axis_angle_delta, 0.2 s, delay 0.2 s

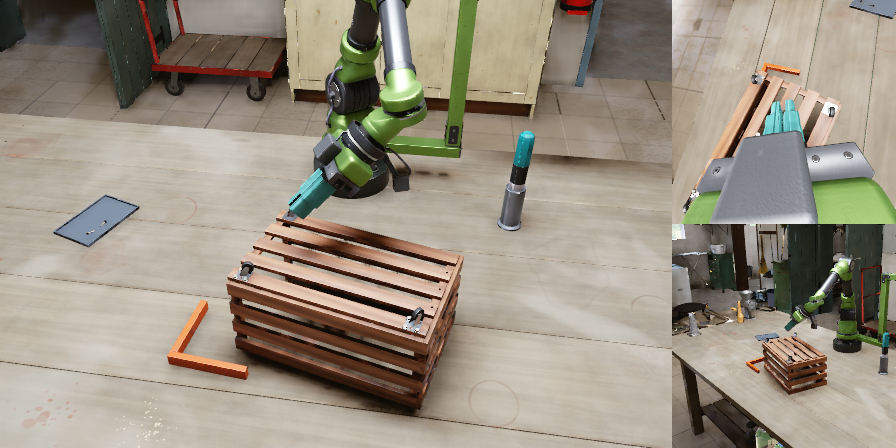R 429 -17 227, 27 -66 -70, -94 -35 -3, 6. Camera 1207 175 805, -78 -14 -61, -17 99 -1

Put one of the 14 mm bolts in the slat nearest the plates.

position: 4.1 8.6 0.6; rotation: -0.95 -0.29 0.09 8.1; gripper: 0.4
